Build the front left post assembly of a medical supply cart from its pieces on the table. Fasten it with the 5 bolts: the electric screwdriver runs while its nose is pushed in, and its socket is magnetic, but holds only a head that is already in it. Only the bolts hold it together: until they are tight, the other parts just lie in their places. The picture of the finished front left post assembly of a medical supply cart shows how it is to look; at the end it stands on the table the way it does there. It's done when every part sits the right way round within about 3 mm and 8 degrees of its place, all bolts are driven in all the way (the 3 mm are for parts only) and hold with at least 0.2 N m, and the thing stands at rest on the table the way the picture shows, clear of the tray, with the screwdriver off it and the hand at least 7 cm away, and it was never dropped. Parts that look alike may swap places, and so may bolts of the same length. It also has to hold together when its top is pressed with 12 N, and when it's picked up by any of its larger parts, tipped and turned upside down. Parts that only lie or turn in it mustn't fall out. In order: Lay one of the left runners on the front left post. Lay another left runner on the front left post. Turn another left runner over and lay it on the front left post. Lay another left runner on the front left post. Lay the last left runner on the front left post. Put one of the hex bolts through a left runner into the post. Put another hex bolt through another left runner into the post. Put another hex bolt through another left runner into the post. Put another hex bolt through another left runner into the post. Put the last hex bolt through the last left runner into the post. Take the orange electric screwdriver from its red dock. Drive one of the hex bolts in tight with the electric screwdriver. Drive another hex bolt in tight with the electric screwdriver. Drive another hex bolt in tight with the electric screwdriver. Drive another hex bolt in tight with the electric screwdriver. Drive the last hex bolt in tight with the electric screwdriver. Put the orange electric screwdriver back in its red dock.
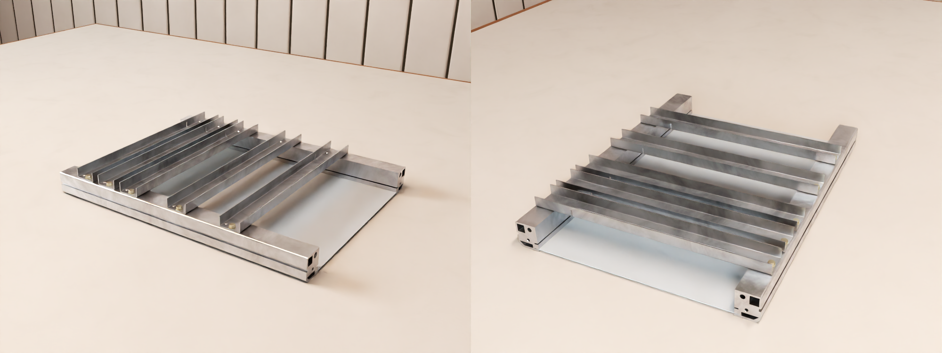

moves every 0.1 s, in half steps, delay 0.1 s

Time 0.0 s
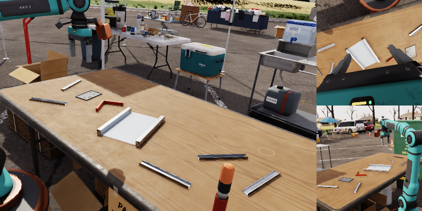C523 R423573532500600498426502567110

R498498499
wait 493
R493504504500496500500
R488510513500488500500
R477524528500476500500
R465536546500466500500
R457548560500456500500
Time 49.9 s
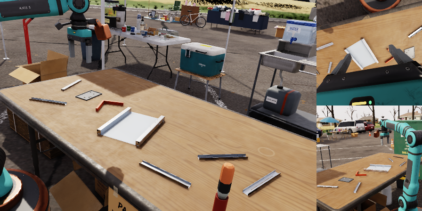C523 R421575534501600498422502563110

R450556568500450500460
R447562572502446501460
R444564575502444501460
R444562575502444501460
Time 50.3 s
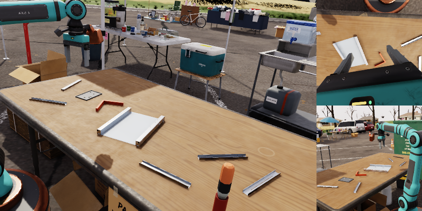C523 R415584544501600498409502541087

R444562575502444501460
R446564574502444501466
R447568572502444501500
R447568572502444501500
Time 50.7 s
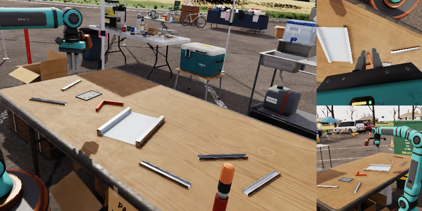C523 R406594556501600498401501511014

R447568572502444501500
R447566572502444501500
R447566572502444501500
R444568573502444501500
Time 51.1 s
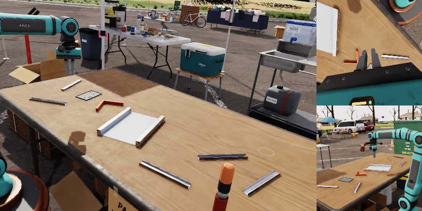C523 R398605568502600498402501480014

R442570572502444501500
R439570576502444501500
R435570576502444501500
R435568576501444502500
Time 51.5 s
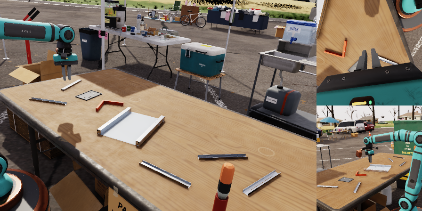C523 R389616579502600499413501451014

R438566573501444502500
R442564572501444502500
R445562571502444501500
R444562573502444501500
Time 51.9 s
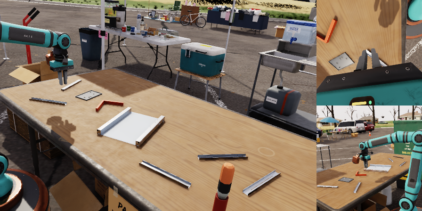C523 R380627592502600499432500427014

R443562577502444501500
R445562577502444501500
R446564575499444502500
R453566565499452502500
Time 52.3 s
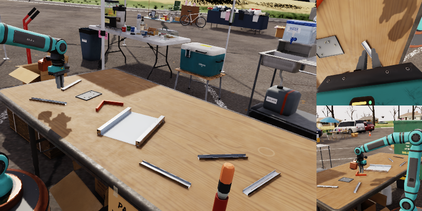C523 R371637604502600499458500409014

R461570553501460502500
R475570534502474501500
R488568519502484501500
R497558510
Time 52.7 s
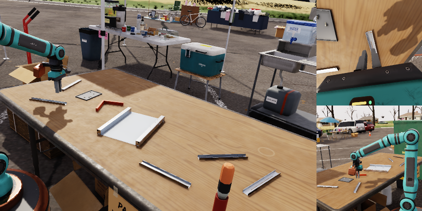C523 R365647613501600499479499402014

R499546502
R501528498
hold
hold
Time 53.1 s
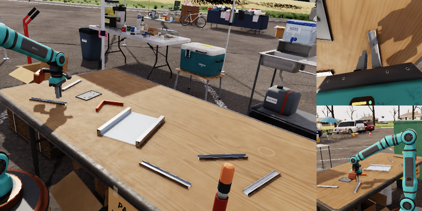C523 R364657615501600500484500401014

hold
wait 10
R499500498
R497510495
R498520493
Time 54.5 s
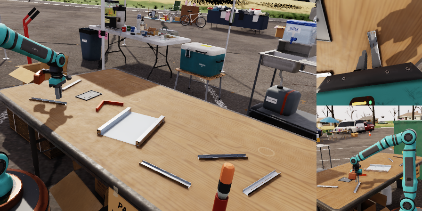C523 R365657614501600500484500401014

R496528493
R496530493
R497526495
R497524495
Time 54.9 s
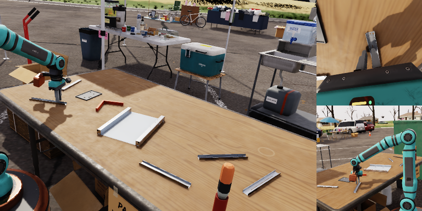C523 R364662613501600500484500401014

hold
R499508498
R499504498500500500487
hold
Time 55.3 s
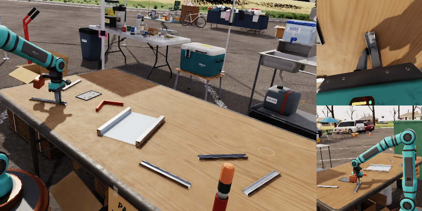C523 R364664613501600500484500401013

hold
hold
R500504500
hold
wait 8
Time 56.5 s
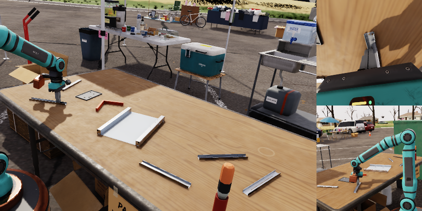C523 R364664613501600499483499401000

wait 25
R500498500
R498482499
R501460498502502499500
R509430498502508499500
R525416495500520500500
R547426489500540500500
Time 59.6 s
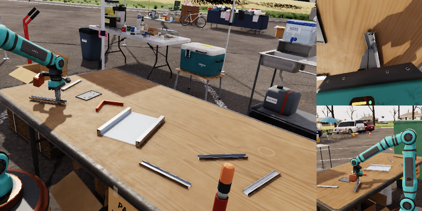C523 R364661613501600500483500401000

R568446483500558500500
R584468479500568500500
R589482477500574500500
R590490477498574499500
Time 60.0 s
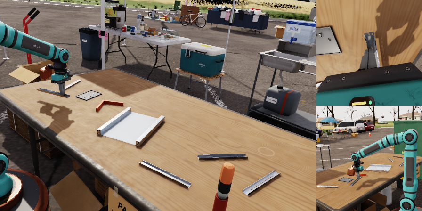C523 R373650611501600500457500410000

R589492477498576499500
R589492475498576499500
R587490474500576500500
R587490474500576500500
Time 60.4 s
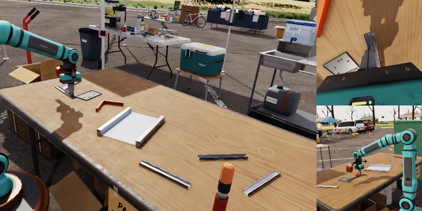C523 R387648608501600499424500434000

R587490474500576500500
R589492475498576499500
R589490475499576498500
R589490475499574498500
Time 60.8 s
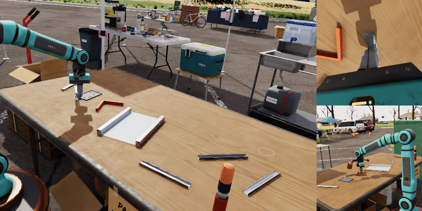C523 R401647604499600499404499471000

R589490475501574498500
R591490475500574500500
R591492475500576500500
R589494475500576500500
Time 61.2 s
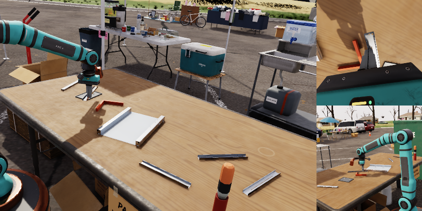C523 R415646600499600499401500512000

R587494474500576500500
R585492474500576500500
R585492474498576499500
R585492474498574499500
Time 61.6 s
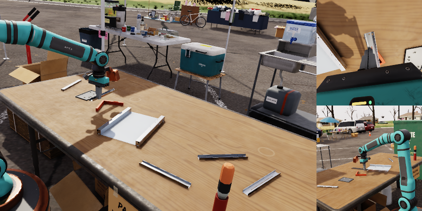C523 R429645596499600500415499552000

R587492474501574498500
R588490472501574498500
R587488474501576498500
R586488478500576500500
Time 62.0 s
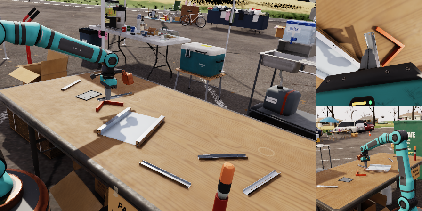C523 R443644592499600500443499582000

R587490481500576500500
R586492480500574500500
R586494478500574500500
R586496478501574498500
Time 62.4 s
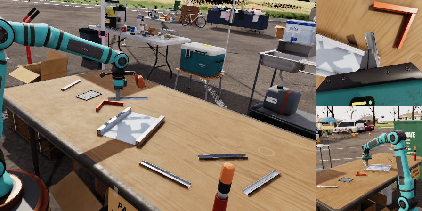C523 R457643588499600501482499598000

R584500479499572498500
R579508482499566498500
R565524484500554500500
R545542491500538500500
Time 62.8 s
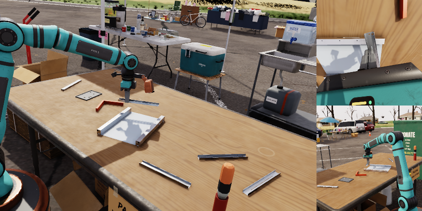C523 R471643585500600502522498598000

R525554495500522500500
R509550498
R502536499
hold
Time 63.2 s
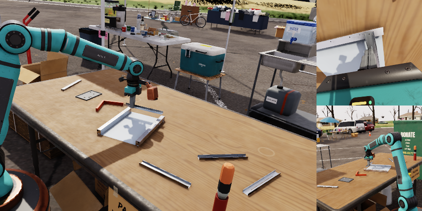C523 R477651583500600502538498592000

hold
R498500499
hold
hold
hold
